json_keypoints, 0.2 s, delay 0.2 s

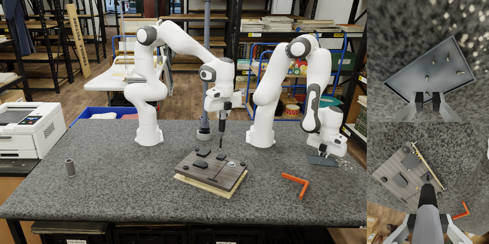R 313 73 305, 2 1 -100, -42 91 0, 32. L 268 659 44, 0 0 -100, 71 70 0, 13. Camera 1585 -92 879, -90 -3 -44, -3 100 0
{"right": {"points": [310.1, 71.8, 425.4, 324.2, 49.0, 305.6, 301.9, 96.5, 305.4]}, "left": {"points": [268.2, 658.7, 164.0, 279.8, 670.5, 43.9, 256.0, 647.0, 44.0]}}

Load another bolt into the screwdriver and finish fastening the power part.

{"right": {"points": [310.0, 73.4, 412.3, 321.9, 55.1, 292.4, 303.9, 93.4, 292.3]}, "left": {"points": [268.2, 659.0, 148.7, 277.9, 669.2, 28.7, 258.1, 648.9, 28.7]}}
